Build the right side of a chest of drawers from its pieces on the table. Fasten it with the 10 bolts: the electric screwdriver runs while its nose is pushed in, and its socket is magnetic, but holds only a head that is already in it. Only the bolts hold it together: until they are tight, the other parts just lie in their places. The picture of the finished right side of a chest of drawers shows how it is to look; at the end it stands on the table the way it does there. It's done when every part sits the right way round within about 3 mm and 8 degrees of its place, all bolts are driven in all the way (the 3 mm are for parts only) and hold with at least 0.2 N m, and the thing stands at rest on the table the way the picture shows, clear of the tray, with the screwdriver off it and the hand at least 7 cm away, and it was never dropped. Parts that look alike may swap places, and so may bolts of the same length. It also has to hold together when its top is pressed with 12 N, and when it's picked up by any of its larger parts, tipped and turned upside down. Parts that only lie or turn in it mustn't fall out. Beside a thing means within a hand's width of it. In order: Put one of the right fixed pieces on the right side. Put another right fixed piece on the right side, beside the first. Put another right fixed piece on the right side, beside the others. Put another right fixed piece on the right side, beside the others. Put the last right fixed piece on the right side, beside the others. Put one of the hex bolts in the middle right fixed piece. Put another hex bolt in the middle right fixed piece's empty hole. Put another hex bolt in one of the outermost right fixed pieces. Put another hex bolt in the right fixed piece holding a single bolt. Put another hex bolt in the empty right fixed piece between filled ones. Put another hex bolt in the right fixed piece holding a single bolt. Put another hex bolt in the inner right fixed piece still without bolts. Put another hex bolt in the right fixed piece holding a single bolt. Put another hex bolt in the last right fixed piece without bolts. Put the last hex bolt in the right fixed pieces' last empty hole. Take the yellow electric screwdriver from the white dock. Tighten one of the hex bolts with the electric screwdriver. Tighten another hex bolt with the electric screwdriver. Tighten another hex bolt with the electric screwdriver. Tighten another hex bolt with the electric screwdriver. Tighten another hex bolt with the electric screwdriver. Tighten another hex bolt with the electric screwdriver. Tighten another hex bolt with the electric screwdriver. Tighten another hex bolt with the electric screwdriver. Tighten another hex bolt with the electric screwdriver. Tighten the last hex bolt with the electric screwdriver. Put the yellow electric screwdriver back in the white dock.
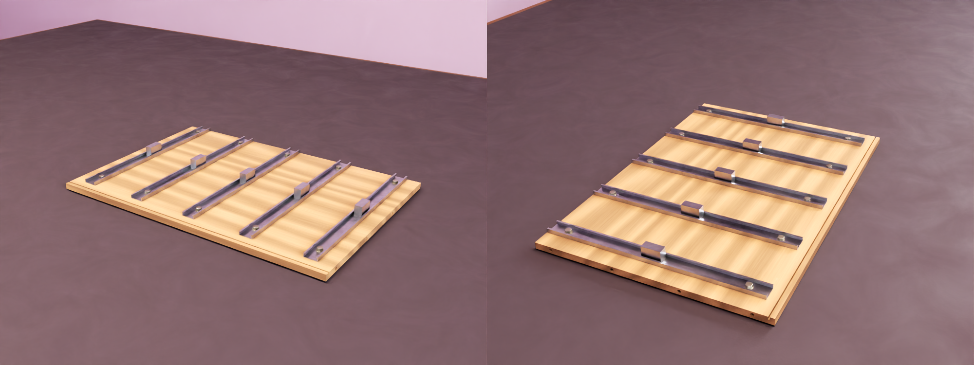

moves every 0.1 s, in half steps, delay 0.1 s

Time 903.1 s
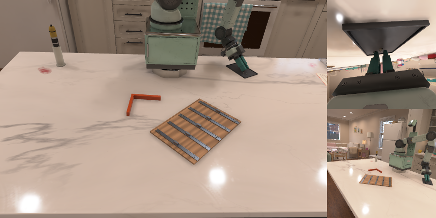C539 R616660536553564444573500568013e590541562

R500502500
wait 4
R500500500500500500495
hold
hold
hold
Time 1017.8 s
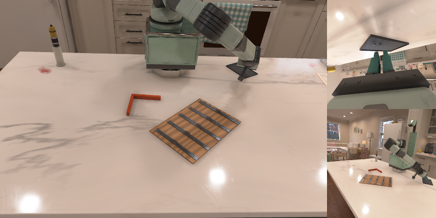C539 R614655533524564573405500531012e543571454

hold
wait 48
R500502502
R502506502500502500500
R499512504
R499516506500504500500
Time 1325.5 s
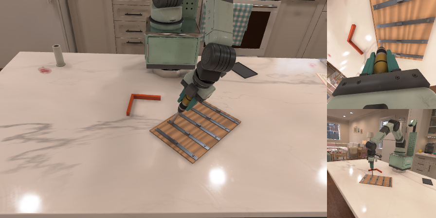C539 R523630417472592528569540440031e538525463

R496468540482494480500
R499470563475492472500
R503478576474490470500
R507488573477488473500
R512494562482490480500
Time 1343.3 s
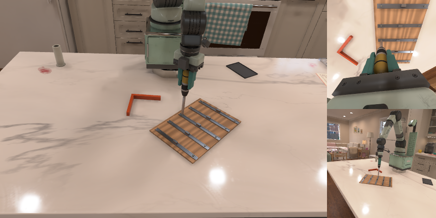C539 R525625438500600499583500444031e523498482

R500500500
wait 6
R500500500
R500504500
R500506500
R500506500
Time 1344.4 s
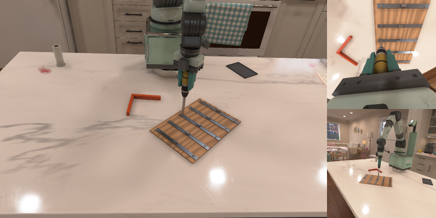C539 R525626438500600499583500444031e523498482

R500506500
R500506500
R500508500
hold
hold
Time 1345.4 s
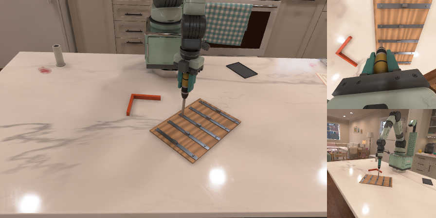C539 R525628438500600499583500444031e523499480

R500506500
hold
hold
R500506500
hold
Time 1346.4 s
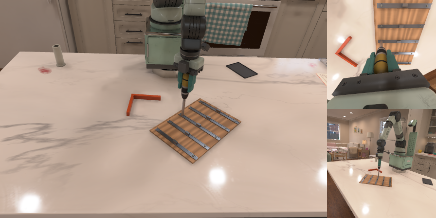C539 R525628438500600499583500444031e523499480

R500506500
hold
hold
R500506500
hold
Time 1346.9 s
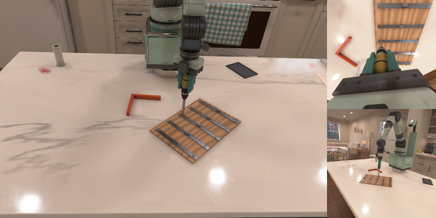C539 R525629438500600499583500444031e523500480

R500506500
hold
R498506500
hold
R500506500
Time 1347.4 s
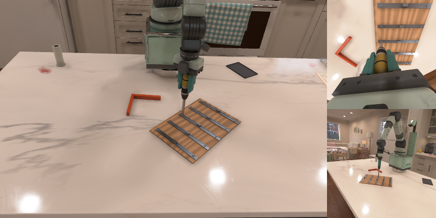C539 R525629438500600499583500444031e523500480

hold
R500506500
hold
R500506500
hold
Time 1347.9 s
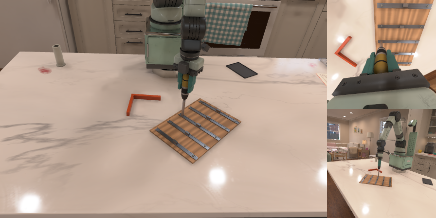C539 R525629438500600499583500444031e523500480

hold
R498508500
hold
R500506500
hold
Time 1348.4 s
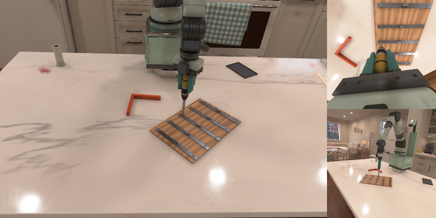C539 R525629438500600499583500444031e523500479

hold
hold
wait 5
Re509504498
hold
hold
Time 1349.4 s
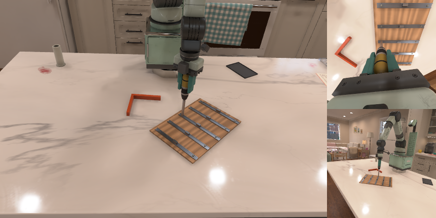C539 R525629438500600499583500444031e524500480

hold
hold
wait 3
R500502500
R500500500
R505500497502500502500
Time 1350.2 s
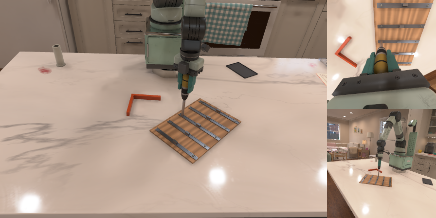C539 R525629438500600499583500444031e524500480

R510502490505500507500
R515504487508500510500
R515502487508500510500
R515502485508500510500
R516504483510500510500
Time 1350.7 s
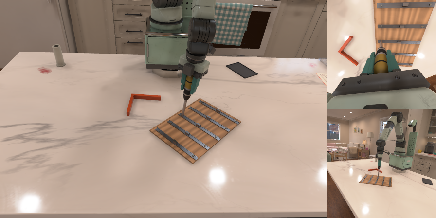C539 R528629436492599506582510444031e532503479

R518504483512500511500
R518506483510500512500
R518508483510500512500
R515510485510500510500
R513510486510500510500
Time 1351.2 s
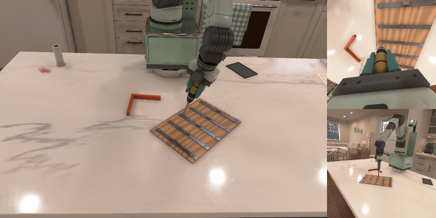C539 R532630432479596518580527446031e541512475

R513510488509500508500
R510508490507500507500
R506508493505500505500
R501504496504500503500
R498500498500500500500
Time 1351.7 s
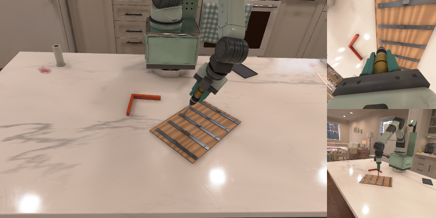C539 R535631429471592527577540450031e546520471

R498496500
R498486502496500497500
R497472514493498493500
R497464526487494485500
R497468546481492476500
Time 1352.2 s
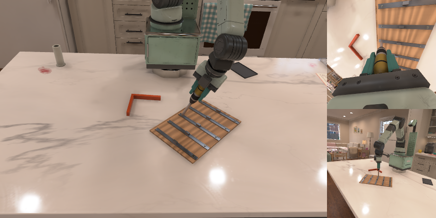C539 R534628430473593525578536449031e544516473

R499472565474490468500
R508482571475488470500
R513490566478486477500
R514496552485488485500
R510498531494492491500
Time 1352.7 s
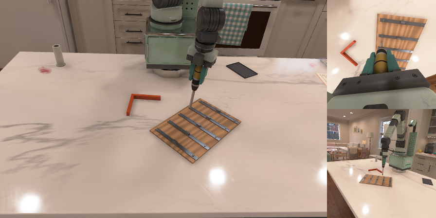C539 R536623446496600502588505454031e532496489

R505498513
hold
hold
hold
hold
hold
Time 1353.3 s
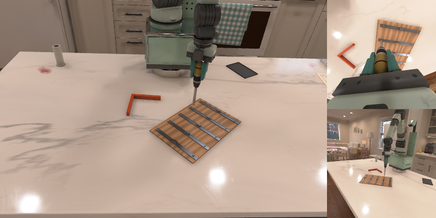C539 R537623450500600499590500457031e529493491

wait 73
R500502500
R500506500
R500506500
R500506502
R500506502
R500508500
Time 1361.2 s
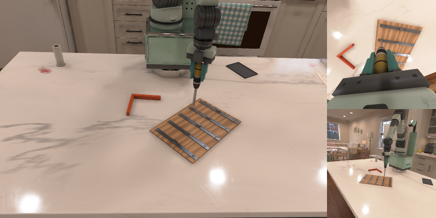C539 R537624450500600499590500457031e530494490

R500508498
R500506498
R500504500
R500506500
R500506500
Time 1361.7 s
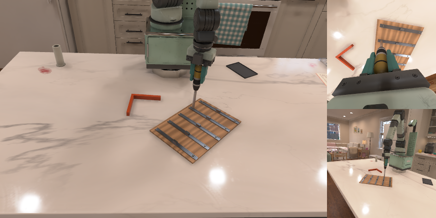C539 R537626450500600499590500457031e530495488

R500506500
R500506500
R500508500498500500500
hold
hold
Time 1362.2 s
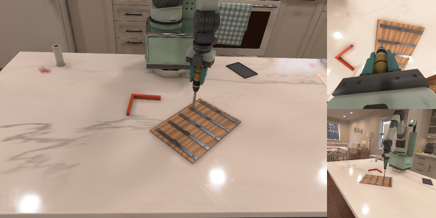C539 R537628450500600499590500457031e530496487

hold
R500504500
R500506500
hold
hold
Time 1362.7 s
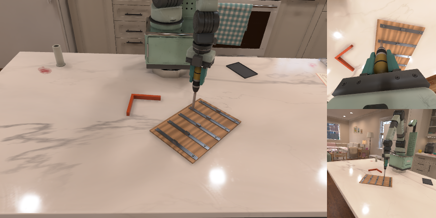C539 R537628450500600499590500457031e530496487

hold
hold
R502506500
hold
hold
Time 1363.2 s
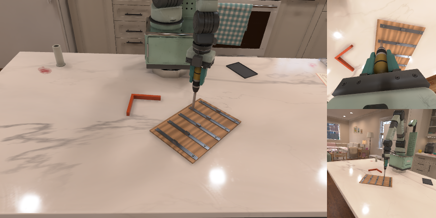C539 R537628450500600499590500456031e531497487

hold
hold
R500506498
hold
R500504500
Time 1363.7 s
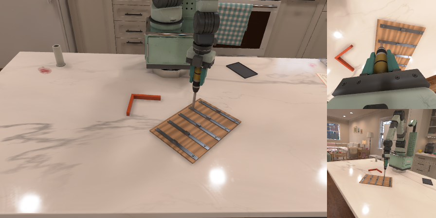C539 R537629450499600499590500457031e531497486

hold
hold
R500506498
hold
hold
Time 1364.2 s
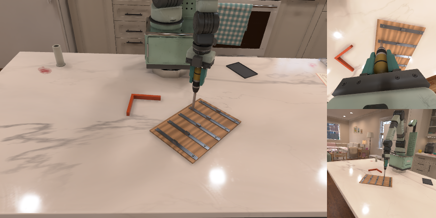C539 R537629450500600499590500457031e531497486

hold
hold
hold
R500506500
hold
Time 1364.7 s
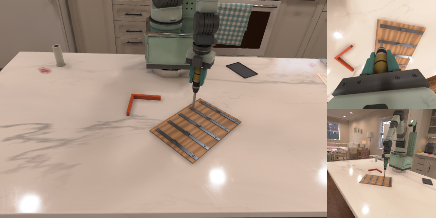C539 R537629450500600499590500457031e531497486

hold
hold
hold
hold
R500506500
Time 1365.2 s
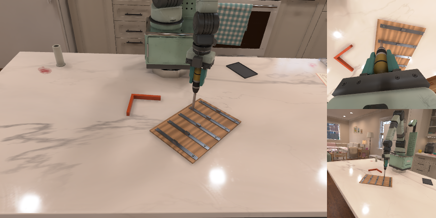C539 R537629450500600499590500457031e530497486

hold
hold
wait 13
R502502500
R502498500
R505498497502500502500
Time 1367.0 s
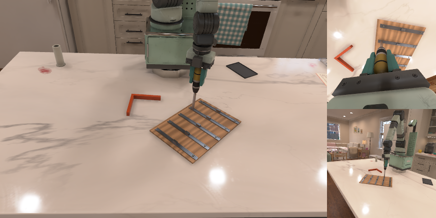C539 R537629450499600499590500457031e531497486

R510502492505500505500
R515504489507500507500
R515504485509500508500
R516504483509500508500
R518506483510500510500
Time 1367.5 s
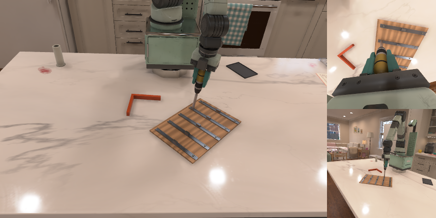C539 R540629447492599507590510457031e537500486

R518506481510500510500
R518506481510500510500
R518506483510500510500
R518506483508500510500
R515506485508500510500
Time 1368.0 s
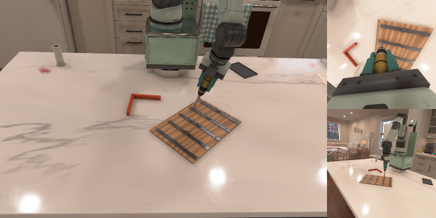C539 R544630443479596519587527459031e545508482

R513506486509500508500
R511506488507500507500
R510504492507500507500
R505502495503500505500
hold
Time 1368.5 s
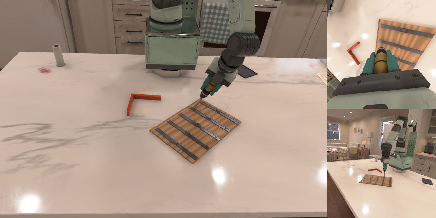C539 R547631440471592527584538462031e551516477

R500494498
R500486500
R498478510495498495500
R496472522490496488500
R496470540484492478500
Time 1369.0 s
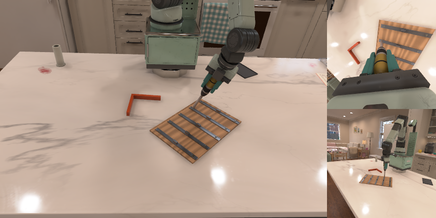C539 R546628442473593524586535462031e550513479

R496470560475488470500
R500478571474486468500
R506486569477484473500
R511494555484486480500
R513498537490490490500
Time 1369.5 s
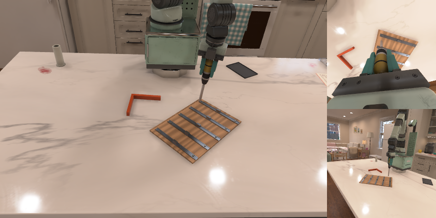C539 R547623458496600502595504469031e537494494

R510500519495494495500
R505500507
hold
hold
hold
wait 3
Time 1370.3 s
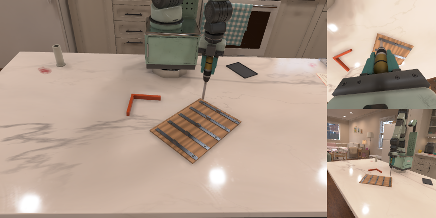C539 R548623461500600498596500473031e535492497

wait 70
R502502500
R502506502
R502512502
R502512502
R502510500
R502506500
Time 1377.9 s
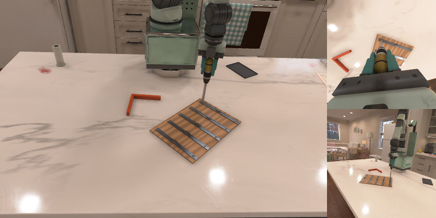C539 R549625462500600498596500473031e536493496

hold
R500500500
hold
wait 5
R500502500
R500504500
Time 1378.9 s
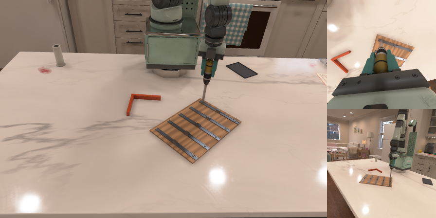C539 R549626462500600498596500473031e537494495

R500506500
R500506500
R500506500
R500508500
hold
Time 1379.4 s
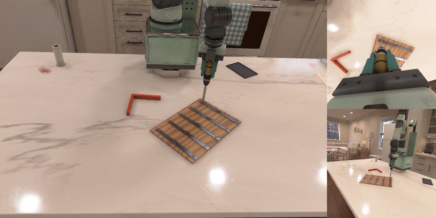C539 R549627462500600498596500473031e537494494

R500504502
R500504502
hold
R502506500
hold
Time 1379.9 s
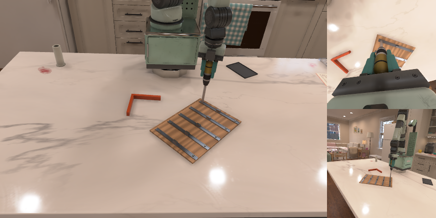C539 R549628462499600498596500473031e537494494

hold
hold
hold
hold
R500506502
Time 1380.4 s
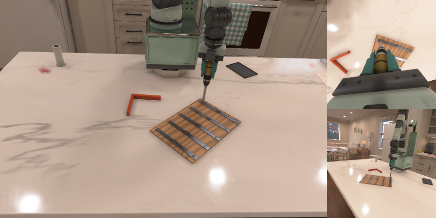C539 R549628462500600498596500473031e537494494

hold
R502506502
hold
hold
hold
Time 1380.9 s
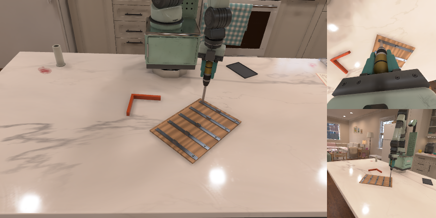C539 R549628462499600498596500473031e537495494

R500506500
hold
hold
hold
hold
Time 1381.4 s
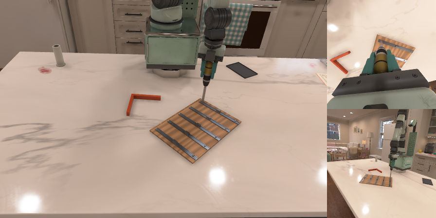C539 R549628462499600498596500473031e537495493

R502506500
hold
hold
hold
hold
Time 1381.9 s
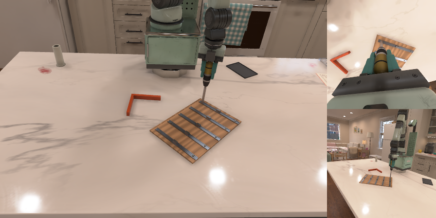C539 R549629462499600498596500473031e538495493

hold
R500506500
hold
hold
hold
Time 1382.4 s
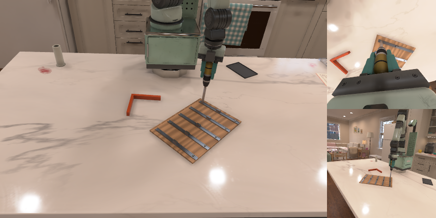C539 R549629462499600498596500473031e538495493

hold
hold
R500506500
hold
hold
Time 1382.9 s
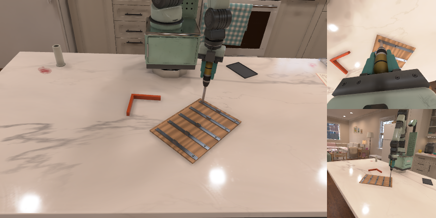C539 R549629462499600498596500473031e538495493

hold
hold
hold
R502506500
hold
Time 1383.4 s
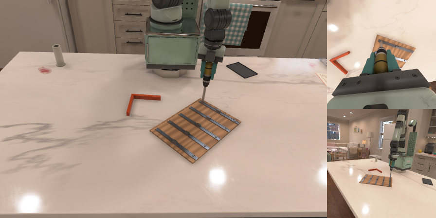C539 R549629462499600498596500473031e538495493

hold
hold
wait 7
R500502500
R500500500
R505500495504500501500
